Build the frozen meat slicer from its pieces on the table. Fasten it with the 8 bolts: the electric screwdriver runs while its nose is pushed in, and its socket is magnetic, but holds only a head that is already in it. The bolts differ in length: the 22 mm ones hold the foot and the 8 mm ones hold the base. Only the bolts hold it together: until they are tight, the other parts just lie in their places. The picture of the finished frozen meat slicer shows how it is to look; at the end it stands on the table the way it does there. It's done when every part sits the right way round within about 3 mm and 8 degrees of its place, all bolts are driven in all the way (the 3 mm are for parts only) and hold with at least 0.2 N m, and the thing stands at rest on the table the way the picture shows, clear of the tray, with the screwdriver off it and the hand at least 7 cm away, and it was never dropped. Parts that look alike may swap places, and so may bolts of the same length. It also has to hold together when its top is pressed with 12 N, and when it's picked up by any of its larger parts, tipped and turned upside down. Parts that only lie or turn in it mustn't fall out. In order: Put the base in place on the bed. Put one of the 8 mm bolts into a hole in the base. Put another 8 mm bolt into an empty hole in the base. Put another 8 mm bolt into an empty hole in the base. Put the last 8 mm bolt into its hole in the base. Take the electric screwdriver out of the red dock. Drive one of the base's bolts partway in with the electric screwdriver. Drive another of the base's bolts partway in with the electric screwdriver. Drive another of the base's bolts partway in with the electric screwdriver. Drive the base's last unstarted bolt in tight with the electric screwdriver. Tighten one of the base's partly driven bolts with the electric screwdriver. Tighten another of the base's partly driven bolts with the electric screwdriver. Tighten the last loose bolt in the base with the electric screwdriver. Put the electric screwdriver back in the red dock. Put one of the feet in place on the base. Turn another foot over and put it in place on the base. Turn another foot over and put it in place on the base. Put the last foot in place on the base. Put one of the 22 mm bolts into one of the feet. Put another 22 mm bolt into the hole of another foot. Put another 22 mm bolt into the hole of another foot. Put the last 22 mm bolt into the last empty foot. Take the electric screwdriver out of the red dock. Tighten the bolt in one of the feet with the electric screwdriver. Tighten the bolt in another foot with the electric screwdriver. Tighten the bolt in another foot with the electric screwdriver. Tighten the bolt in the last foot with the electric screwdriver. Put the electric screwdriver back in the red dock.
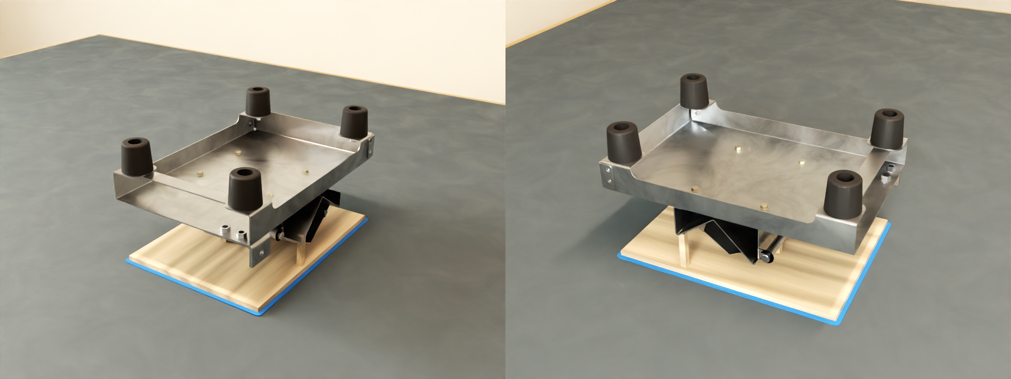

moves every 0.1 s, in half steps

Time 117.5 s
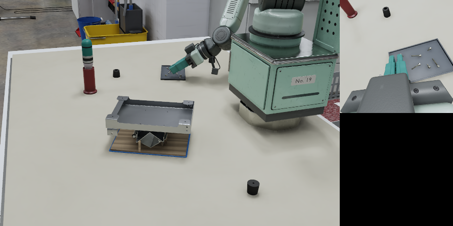C526 R504635621420559511513499599006e580529640

R447468450499486478500
R442474439499484476500
R438478427498482474500
R442482423498482474500
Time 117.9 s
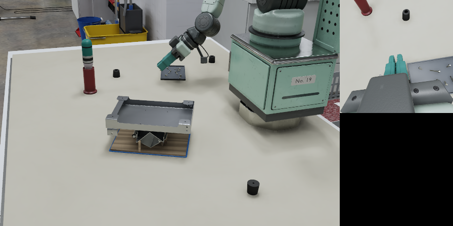C526 R492630608430571501501499600006e557513632

R449484418501482474500
R454482415502482476500
R465484414503484478500
R476486411503484478500
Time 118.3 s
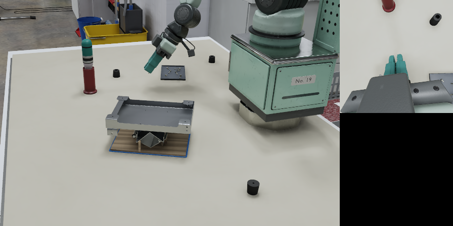C526 R482626590444583494488499599006e536501614

R485486404504482475500
R494488405505484476500
R501488402505484476500
R511488404505482476500
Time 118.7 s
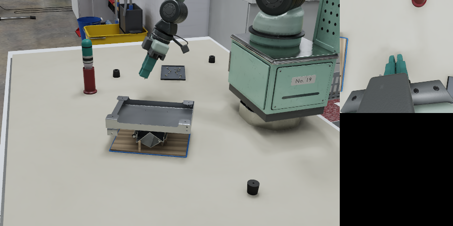C526 R481623570460591491476499597006e522492591

R517486402506482475500
R524486405508482477500
R525484404509482476500
R526484405509482476500
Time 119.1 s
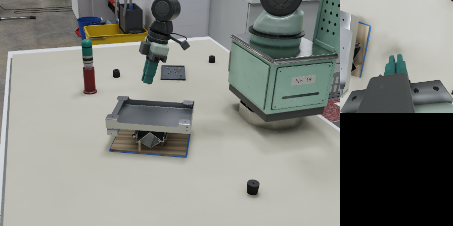C526 R485620550477597492464500593006e517485563

R527484402512480476500
R528488407512480476500
R530490407514480475500
R534490412514480475500
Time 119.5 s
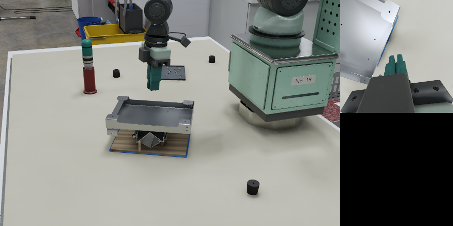C526 R491618530496600498451500587006e521482533

R536496415513482478500e533514388
R533504428513484480500
R525518444509486486500
R516532465506492491500
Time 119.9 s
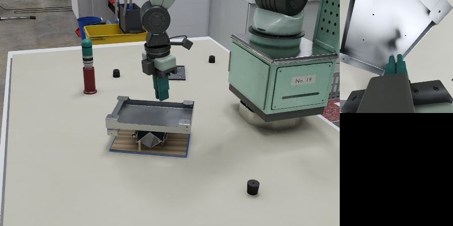C526 R497618514510599508441500580006e526486513

R508538484502496496500
R504534495
R500520500
hold
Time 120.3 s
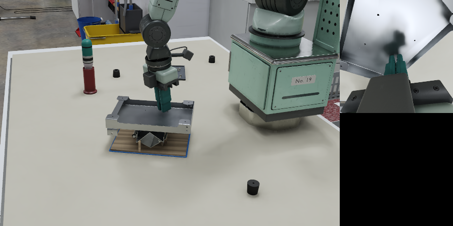C526 R499625512512599509439500579006e523491510

hold
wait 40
R500502500
hold
R500502500
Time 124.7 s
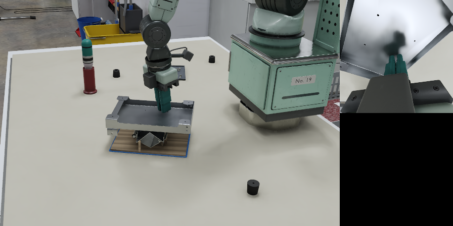C526 R499625512511599509439500579006e523491510

hold
R500502500
R500502500
R500502500
R500502500
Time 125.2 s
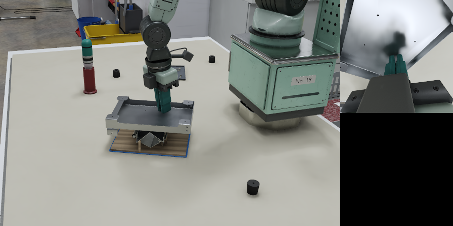C526 R499626512511599509439500579006e522492510

R500502500
R500502500
R500502500
hold
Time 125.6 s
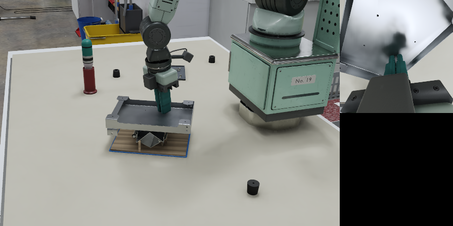C526 R499626512511599509439500579006e522492510

R500502500
hold
R500502500
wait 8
R500502500500500500514
R500502500500500500503
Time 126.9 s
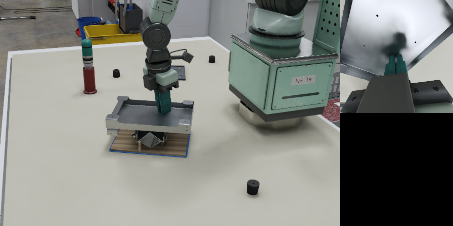C526 R499627512512599509439500579006e522493510

R500500500500500500506
hold
hold
hold
